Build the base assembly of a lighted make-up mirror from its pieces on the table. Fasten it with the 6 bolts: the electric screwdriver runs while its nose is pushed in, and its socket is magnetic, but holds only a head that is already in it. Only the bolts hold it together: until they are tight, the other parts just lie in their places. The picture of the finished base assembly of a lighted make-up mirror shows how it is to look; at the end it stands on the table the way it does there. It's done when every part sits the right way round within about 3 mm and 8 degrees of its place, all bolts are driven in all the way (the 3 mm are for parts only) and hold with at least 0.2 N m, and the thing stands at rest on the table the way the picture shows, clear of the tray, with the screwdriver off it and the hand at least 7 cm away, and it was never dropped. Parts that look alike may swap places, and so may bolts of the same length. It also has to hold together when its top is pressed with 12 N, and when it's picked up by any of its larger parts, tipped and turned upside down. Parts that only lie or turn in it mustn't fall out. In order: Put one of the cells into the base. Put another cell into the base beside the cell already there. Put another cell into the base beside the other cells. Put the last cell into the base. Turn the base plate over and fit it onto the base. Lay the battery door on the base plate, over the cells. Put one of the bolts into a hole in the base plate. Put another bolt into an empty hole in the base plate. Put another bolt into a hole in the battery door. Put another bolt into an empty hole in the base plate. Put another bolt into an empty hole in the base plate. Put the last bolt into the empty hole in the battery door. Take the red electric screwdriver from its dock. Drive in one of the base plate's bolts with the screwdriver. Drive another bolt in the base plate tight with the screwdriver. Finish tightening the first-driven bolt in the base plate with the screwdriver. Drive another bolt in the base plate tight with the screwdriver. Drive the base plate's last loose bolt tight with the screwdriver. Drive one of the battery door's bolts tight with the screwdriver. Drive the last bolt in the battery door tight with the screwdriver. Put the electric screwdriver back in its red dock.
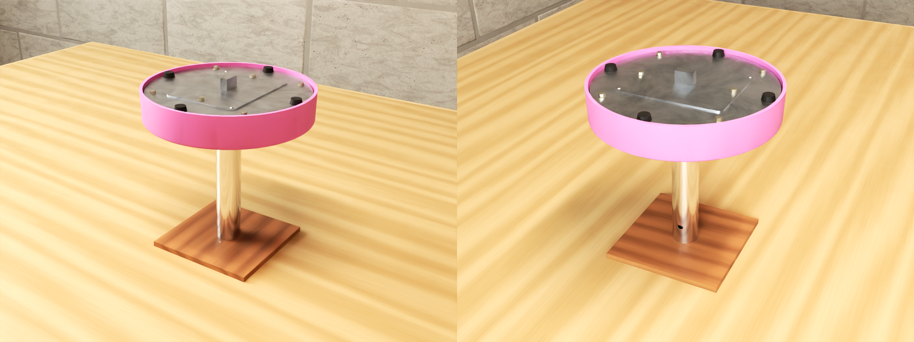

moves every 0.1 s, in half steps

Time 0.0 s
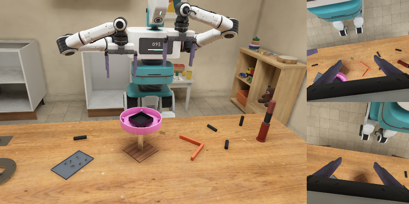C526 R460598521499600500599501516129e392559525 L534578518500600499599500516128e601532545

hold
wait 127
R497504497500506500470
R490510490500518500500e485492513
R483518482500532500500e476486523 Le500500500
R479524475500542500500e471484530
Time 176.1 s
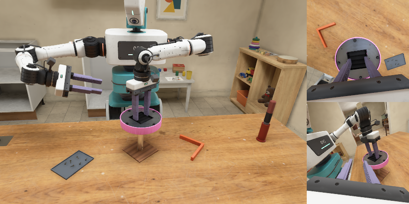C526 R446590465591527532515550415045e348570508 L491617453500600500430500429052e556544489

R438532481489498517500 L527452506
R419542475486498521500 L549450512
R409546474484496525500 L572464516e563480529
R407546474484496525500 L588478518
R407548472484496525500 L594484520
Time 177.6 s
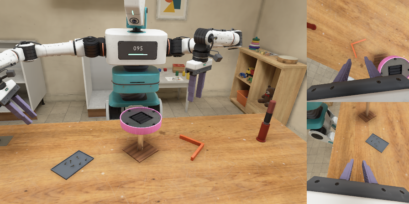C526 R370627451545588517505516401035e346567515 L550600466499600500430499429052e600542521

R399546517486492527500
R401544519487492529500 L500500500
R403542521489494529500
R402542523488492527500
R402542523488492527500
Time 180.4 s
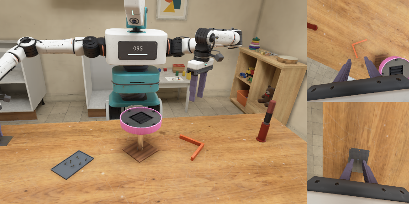C526 R319661461499600501515501401035e342564526 L551600466500600500430500429052e600542522

R498516500
hold
hold
R502500500500500500466
hold
hold
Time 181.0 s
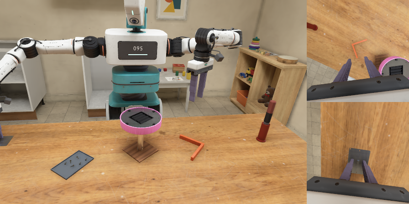C526 R319663461499600501516501401028e342565525 L551600466500600500430500429052e600542522

hold
hold
hold
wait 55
R500494500
R500476500
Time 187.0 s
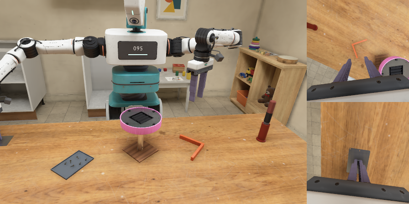C526 R319663461499600501516501401007e342564526 L551600466500600500430500429052e600542522

R506456499500502500500
R526440498500510500500
R550434498500522500500
R574444498500532500500
R592458496500538498500
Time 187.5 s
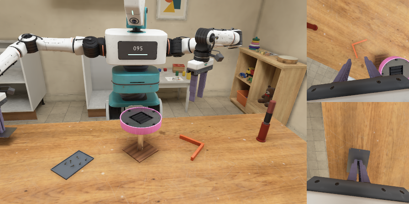C526 R329648461498600501500501400007e341560532 L551600466500600500430500429052e600542522

R602462495500542498500
R602462495502542498500
R600462495500542498500
R600464495500544498500
R600464495500544498500
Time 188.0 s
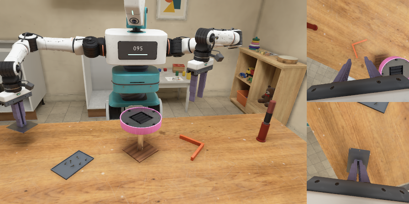C526 R356638459499600501462500408007e341559531 L551600466500600500430500429052e600542522

R600464495500542498500
R600464495500542498500
R598464495502542498500
R598464495502544498500
R600464495500544498500
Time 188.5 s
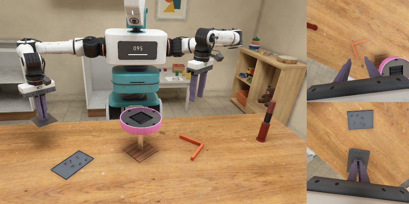C526 R384628458499600501428501430007e344565520 L551600466500600500430500429052e600542522

R602464495500542498500e526520431
R602464495500542500500
R600464495500544500500
R598466495500544500500e547512420
R600464493500542498500e553494421
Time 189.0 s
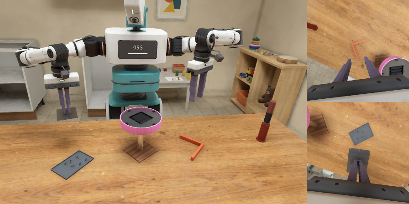C526 R412618457499600501407500464007e354570499 L551600466500600500430500429052e600541522

R602464495500542498500e557476423
R604466497500544498500e560458430
R602468495500544498500e565446438
R604470495500542498500e569448442 Le500500500
R602478497500542500500e576454447
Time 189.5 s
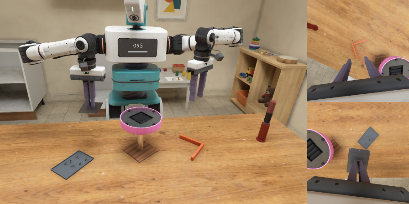C526 R440609455500600501400500504007e372559479 L551599466500600500430500429052e600541521

R604480495500544500500e580458455
R606480495498544498500 Le498494502
R604488497500544498500
R604492495500542498500
R604498495500542498500
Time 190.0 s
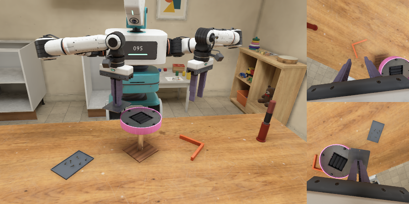C526 R469605453500600501410499543007e397551468 L551600466500600500430500429052e600542522

R604500497498542498500
R592504498498536498500
R574512498498528498500
R544526496500518498500
R520538498500510498500
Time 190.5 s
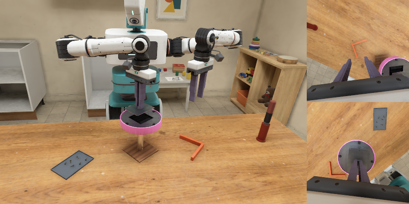C526 R491608453500600500427500568007e417550465 L551600466500600500430500429052e600542522

R506538497
R502532500
R500518500
hold
hold
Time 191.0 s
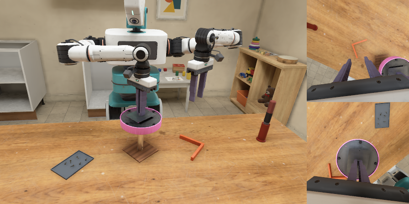C526 R491615452501600500428500569007e417554464 L551600466500600500430500429052e600542522

hold
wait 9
R500502498
R502506498498500502500
R502508498
R502508500
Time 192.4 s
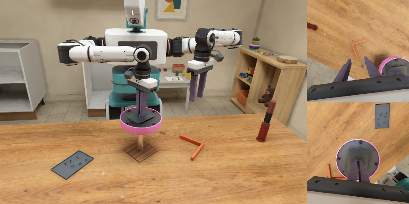C526 R492616452500600499428500569007e418554464 L551600466500600500430500429052e600542522

R500508500
R500508500
R500506498
R500504500
hold
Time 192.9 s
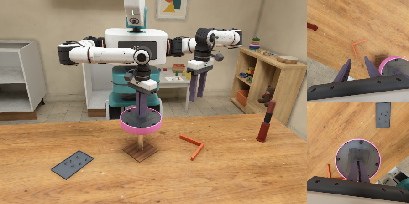C526 R492618452500600500428500569007e417555464 L551600466500600500430500429052e600542522

hold
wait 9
R498500498500500500518
hold
hold
hold
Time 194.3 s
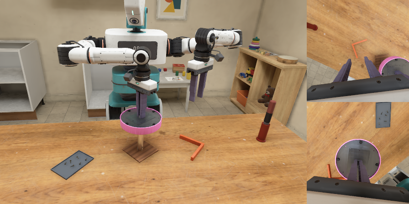C526 R492618452500600500428500570016e417555464 L551600466500600500430500429052e600542522

R500500500
hold
hold
hold
R500500500
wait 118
R500492500
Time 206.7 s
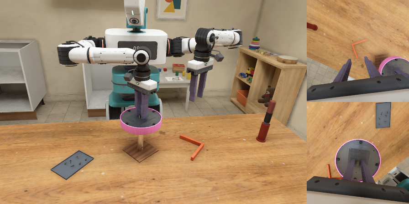C526 R492618452500600499428500569025e417555464 L551600466500600500430500429052e600542522

R500474500
R488460495500496500497
R462456483500490500507
R435462474500484500500 L500500500
R417478465500480500500
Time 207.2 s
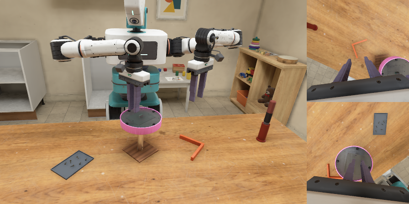C526 R482608448501600499422501562022e411551465 L551600466500600500430500429052e600542522

R408496462500476502500
R406508462500474502500
R406514462502476502500
R406524462502476500500
R410536464500474500500
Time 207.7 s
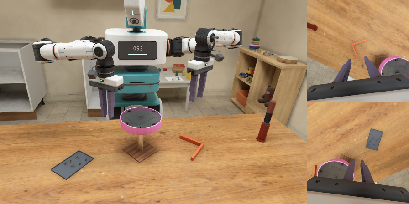C526 R456612437501600500409501542022e391555469 L551600466500600500430500429052e600542522

R415546467500474502500
R421552467500474502500
R425560466498474500500
R429566470498474500500
R431570472500476500500
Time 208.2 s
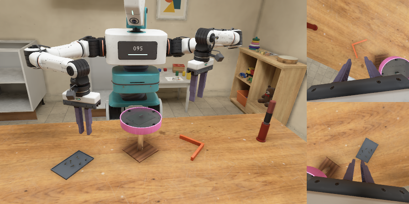C526 R435628429501600500402500519022e378562475 L551600466500600500430500429052e600542522

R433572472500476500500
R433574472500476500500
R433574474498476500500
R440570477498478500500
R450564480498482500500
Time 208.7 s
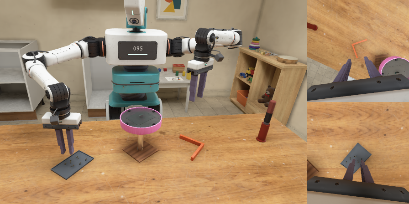C526 R418648422501600501400501497022e372570480 L551600466500600500430500429052e600542522

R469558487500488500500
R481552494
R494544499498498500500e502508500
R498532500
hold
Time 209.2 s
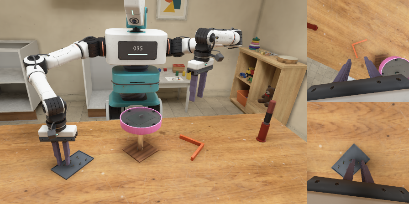C526 R414659421501600501400501493022e372574480 L551600466500600500430500429052e600542522

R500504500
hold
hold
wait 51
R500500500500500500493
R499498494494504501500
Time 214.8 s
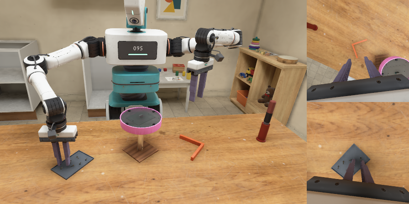C526 R414659421501600500400501494022e372574480 L551600466500600500430500429052e600542522

R497498488490508501500
R495498486488510501500
R495498486486510501500
R495500486486510499500
R495504488488508499500
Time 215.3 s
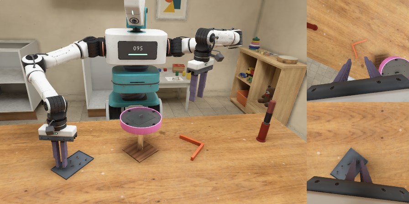C526 R413659417500599488400500503015e369574483 L551600466500600500430500429052e600542522

R495506488490506499500
R495506488490506499500
R497506490492506499500
R497510494496504500500
R500512496
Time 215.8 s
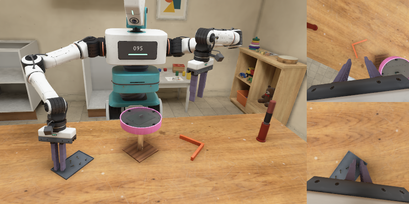C526 R412661415499598481400501507015e367575484 L551600466500600500430500429052e600542522

R500512498
R500510498
R500506498
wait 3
R500504498500500500485
hold
hold
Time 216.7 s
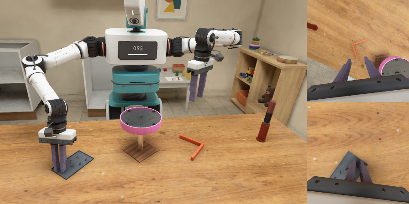C526 R412663415499598482400501508015e368575484 L551600466500600500430500429052e600542522

hold
hold
hold
hold
hold
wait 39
